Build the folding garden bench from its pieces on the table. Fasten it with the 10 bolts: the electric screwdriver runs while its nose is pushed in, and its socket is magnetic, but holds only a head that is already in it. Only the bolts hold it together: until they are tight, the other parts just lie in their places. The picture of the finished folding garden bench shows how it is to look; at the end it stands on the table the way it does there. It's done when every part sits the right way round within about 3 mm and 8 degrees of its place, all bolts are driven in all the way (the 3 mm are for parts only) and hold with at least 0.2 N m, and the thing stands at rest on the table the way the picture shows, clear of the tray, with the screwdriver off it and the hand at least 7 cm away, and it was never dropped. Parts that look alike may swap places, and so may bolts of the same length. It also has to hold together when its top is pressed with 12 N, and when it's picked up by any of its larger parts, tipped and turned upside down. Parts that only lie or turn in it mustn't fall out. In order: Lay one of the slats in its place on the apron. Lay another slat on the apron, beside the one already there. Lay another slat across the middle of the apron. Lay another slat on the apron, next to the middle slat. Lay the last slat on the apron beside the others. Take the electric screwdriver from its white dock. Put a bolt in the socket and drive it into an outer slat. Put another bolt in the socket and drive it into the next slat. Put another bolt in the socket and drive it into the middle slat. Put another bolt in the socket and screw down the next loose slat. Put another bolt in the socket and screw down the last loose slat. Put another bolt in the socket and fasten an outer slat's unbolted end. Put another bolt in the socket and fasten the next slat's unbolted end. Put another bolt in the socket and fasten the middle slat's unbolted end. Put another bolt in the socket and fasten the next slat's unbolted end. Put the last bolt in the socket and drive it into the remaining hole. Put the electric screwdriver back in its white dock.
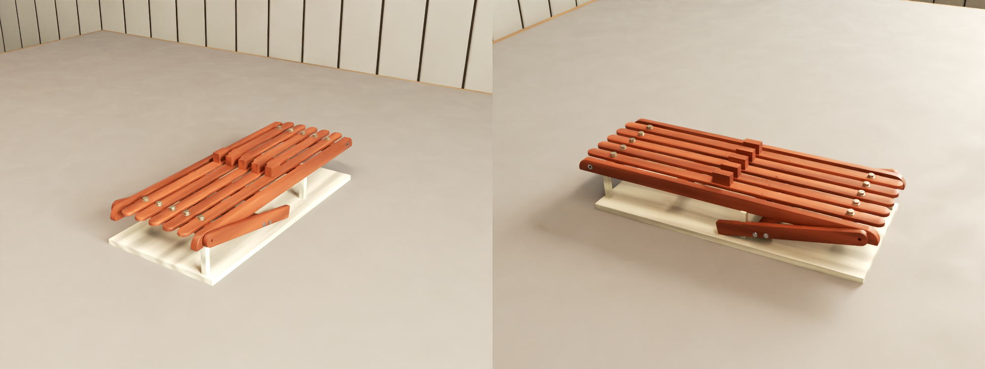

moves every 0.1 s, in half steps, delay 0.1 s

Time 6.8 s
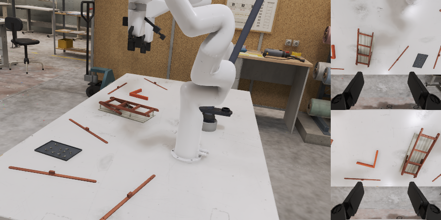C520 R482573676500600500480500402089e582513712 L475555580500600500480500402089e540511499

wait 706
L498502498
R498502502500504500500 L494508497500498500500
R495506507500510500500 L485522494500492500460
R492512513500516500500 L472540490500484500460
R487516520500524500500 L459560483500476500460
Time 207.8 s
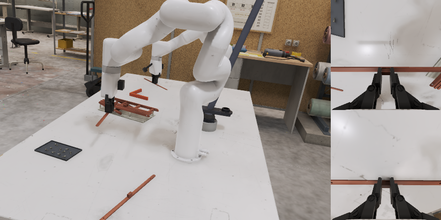C520 R498644785502600500442501581017e585538745 L456615556499600500503500600017e542508513

L516498585500462500500
L514496587502462500500
L516498587502462500500
L514500589500462500500
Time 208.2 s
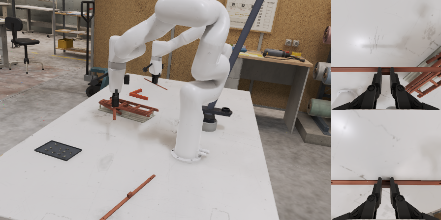C520 R498644785502600500442501581017e585538745 L459615577499600500471500596017e538507520

L514502585500462500500
L516502585500462500500
L516502585500462500500
L516506585502462500500
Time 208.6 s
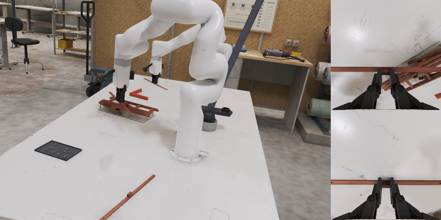C520 R498644785502600500442501581017e585538745 L462615592500600499449501586017e533507528

L516506587502462500500
L515508583500462500500
L515510581500462500500
L513516581500462500500
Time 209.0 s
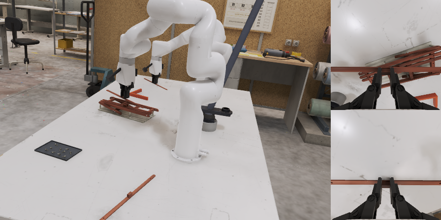C520 R498644785501600500442500581017e585538745 L465617610500600499427501568017e528509538

L512524577500464500500
L513534569500466502500e485518554
L509540549502472502500
L505542534502480502500
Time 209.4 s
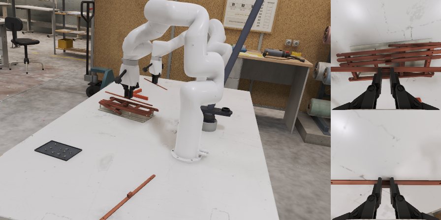C520 R498644785502600500442501581017e585538745 L468624624500600499412501548017e524513549

L500538518502488500500
L501530508
L498520500
L500512498
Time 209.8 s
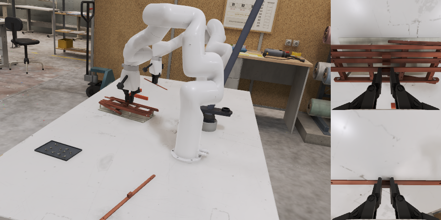C520 R498644785501600500442501581017e585538745 L468630627500600500410500543017e522515553

L500506500
L500502500
hold
hold
